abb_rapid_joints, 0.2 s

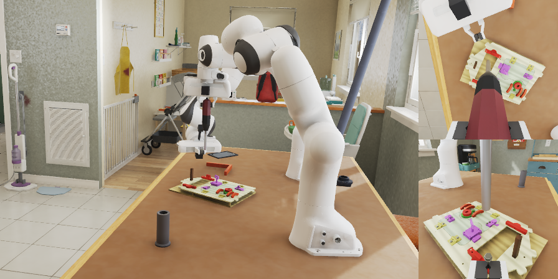R joints -25 39 24 119 57 82 29, 521 -181 126, -34 93 -13, 94 34 0, 2. L joints -1 28 60 92 -25 74 -28, 496 -117 355, -1 -1 -100, -100 0 1, 34. Camera 208 1623 590, 15 -96 -22, -99 -16 4
T_ROB_R: MoveAbsJ [-25.1,38.8,24.5,119.2,57.1,81.7,28.6], vmax, fine, tool0;
T_ROB_R: g_MoveTo 1.6;
T_ROB_L: MoveAbsJ [-1.3,28.1,59.9,92.2,-24.5,74.1,-27.5], vmax, fine, tool0;
T_ROB_L: g_MoveTo 34.2;

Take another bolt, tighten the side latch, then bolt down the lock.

T_ROB_R: MoveAbsJ [-25.9,39.8,24.5,118.7,57.1,83.5,28.5], vmax, fine, tool0;
T_ROB_R: g_MoveTo 0.0;
T_ROB_L: MoveAbsJ [5.1,32.3,57.5,84.1,-27.0,77.9,-26.3], vmax, fine, tool0;
T_ROB_L: g_MoveTo 0.0;
